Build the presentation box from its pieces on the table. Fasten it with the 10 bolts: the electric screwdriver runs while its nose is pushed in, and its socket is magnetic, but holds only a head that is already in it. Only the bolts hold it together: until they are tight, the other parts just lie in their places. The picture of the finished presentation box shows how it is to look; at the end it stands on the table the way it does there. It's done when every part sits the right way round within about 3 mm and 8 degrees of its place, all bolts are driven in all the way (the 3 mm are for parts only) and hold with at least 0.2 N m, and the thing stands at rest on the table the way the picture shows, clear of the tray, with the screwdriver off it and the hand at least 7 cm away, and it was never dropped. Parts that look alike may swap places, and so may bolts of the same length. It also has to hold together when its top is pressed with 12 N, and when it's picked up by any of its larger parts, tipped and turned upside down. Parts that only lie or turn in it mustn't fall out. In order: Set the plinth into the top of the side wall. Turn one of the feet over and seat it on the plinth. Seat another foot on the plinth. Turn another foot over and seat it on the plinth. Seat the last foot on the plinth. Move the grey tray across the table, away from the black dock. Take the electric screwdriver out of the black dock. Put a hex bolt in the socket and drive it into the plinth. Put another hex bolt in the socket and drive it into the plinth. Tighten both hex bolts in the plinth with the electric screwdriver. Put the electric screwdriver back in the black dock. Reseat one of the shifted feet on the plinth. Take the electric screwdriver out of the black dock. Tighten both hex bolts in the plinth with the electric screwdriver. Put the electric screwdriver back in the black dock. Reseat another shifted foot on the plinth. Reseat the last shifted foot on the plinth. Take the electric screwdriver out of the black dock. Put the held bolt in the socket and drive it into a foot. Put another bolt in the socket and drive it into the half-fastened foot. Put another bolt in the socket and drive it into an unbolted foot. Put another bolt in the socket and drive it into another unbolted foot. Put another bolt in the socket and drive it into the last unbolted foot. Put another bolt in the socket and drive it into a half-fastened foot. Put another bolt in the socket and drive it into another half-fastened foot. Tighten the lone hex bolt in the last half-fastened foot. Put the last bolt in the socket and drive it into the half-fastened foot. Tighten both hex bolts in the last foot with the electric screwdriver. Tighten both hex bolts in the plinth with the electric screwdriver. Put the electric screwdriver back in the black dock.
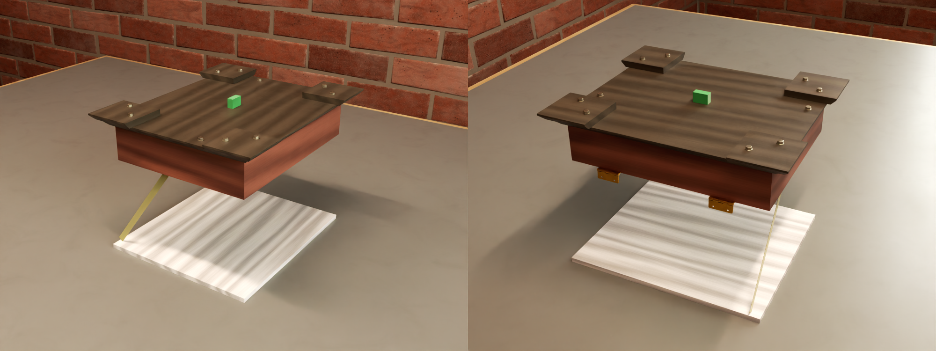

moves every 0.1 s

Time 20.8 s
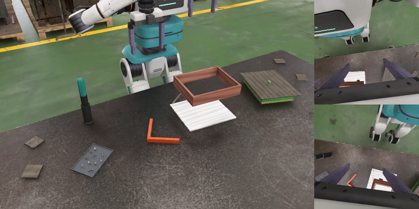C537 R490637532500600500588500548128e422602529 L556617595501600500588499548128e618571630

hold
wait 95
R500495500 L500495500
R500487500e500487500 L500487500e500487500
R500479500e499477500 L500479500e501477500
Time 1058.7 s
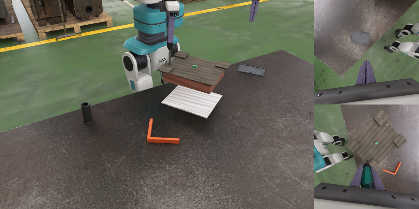C537 R514626534500600500519500402027e439565528 L635640637500600501401500515002e621593707

R499503499500473500500
R500503499500472500500
R500503498500473501500e501501499
R500502498500473501500
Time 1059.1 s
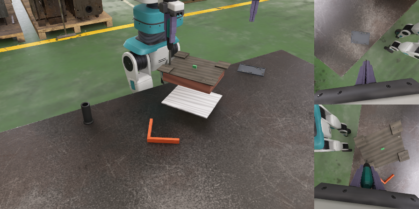C537 R514626534500600500557500418027e439566527 L635640637500600501401500515002e621593707

R500502499500473500500
R500503499500473500500
R501502499500472500500
R501502499499472501500
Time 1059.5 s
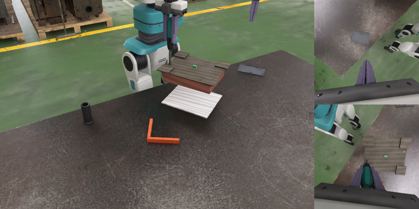C537 R515626534500600501585500448027e440568527 L635640637500600501401500515002e621593707

R501503499499473500500e502499499
R501503500500475500500
R501503500500478500500
R500504500500484500500
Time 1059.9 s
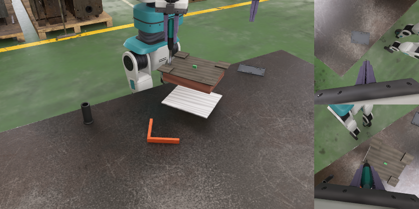C537 R515626534500600500599500483027e441568526 L635640637500600501401500515002e621592708

R500503500500492500500
hold
hold
hold
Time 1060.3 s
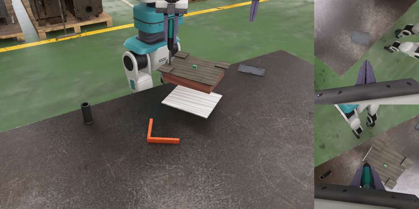C537 R515626534499600500600501490027e441568526 L635640637500600501401500515002e621592707

hold
hold
R501500499
R502499499
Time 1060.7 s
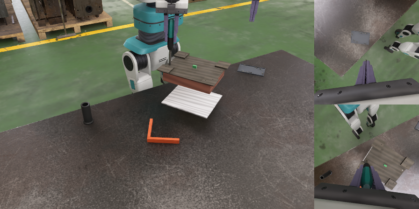C537 R515626534499600500599501490027e441568526 L635640637500600501401500515002e621592708

R502499500
R501499501
R500499502
hold
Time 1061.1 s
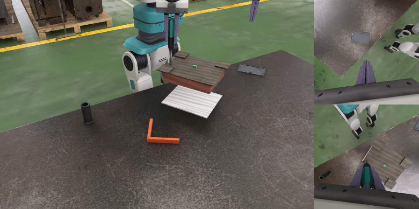C537 R516626534500600500599500490027e441568526 L635640637500600501401500515002e621592707

hold
hold
hold
hold
hold
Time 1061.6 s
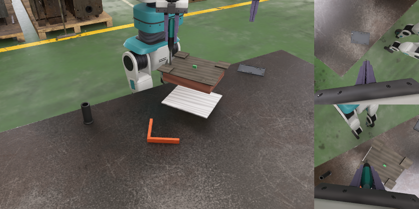C537 R516626534500600500599500490027e441568526 L635640637500600501401500515002e621592707

R499500500
R499501500500503500500
R498501500500514500500
R498502501500523500500
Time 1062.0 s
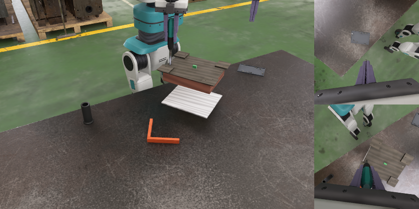C537 R515626534500600500597500476027e441568526 L635640637500600501401500515002e621592707

R498502501500527501500
R498502501500527501500e499496502
R497502501501527500500
R497502501501527500500
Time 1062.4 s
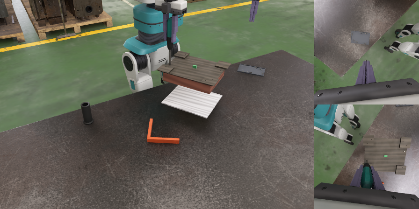C537 R514626534501600500579499439027e439567527 L635640637500600501401500515002e621593707

R498502501501527501500
R499502501500528501500
R499502501500528501500
R499503502500527500500e499496501
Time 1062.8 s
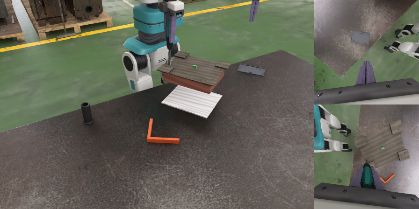C537 R514626534500600500547500412027e439566527 L635640637500600501401500515002e621593707

R499502502500527500500
R499502502501526500500
R499503502501523500500
R499503501501517500500
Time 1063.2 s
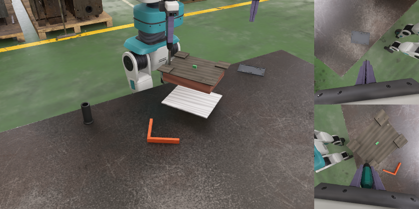C537 R513626535501600500512500401027e439565528 L635640637500600501401500515002e621593707

R499503501501509500500
hold
R500503500500500501500
hold
